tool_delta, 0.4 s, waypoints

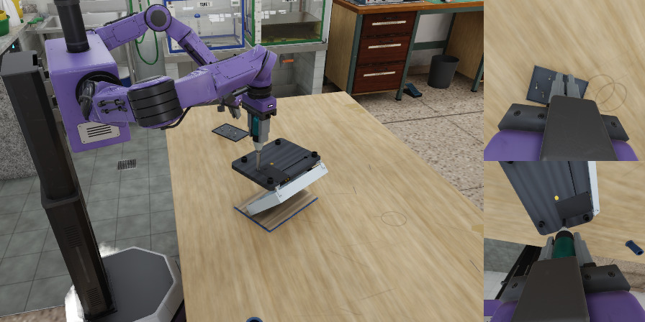R 39 531 950, -1 100 0, 58 0 -81, 36. L -34 751 1527, 22 91 34, 83 0 -55, 9. Base. Camera 827, -1 55 84, 100 1 0

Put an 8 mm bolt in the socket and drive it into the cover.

R500501504500500500490 L500500500500500500501 B500500500
